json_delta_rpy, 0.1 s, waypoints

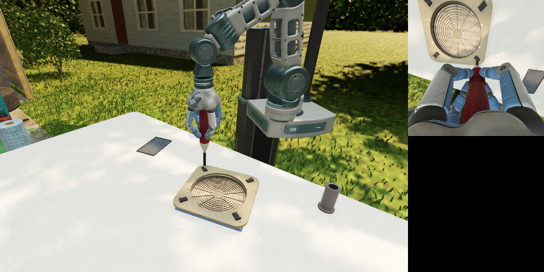R 222 -379 186, 0 3 -100, -96 -29 0, 26, tips 0 -20 156, 23 0 156, 0 25 156, -23 0 157. Base. Camera 879 -498 523, -87 15 -47, 17 98 0

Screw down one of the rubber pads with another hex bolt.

{"arm": {"position": {"x": 0.1, "y": 0.7, "z": 1.3}, "rotation": {"roll": 0.3, "pitch": 0.1, "yaw": -0.4}, "grip": 0.07, "thumb": {"thumb_x": 1.0, "thumb_y": 21.4, "thumb_z": -11.9}, "index": {"index_x": -37.0, "index_y": -1.0, "index_z": -24.0}, "middle": {"middle_x": 3.0, "middle_y": -35.9, "middle_z": -23.9}, "ring": {"ring_x": 40.0, "ring_y": -1.0, "ring_z": -29.0}}, "base": {"forward": 0.0, "left": -0.1, "turn_left": -0.1}}
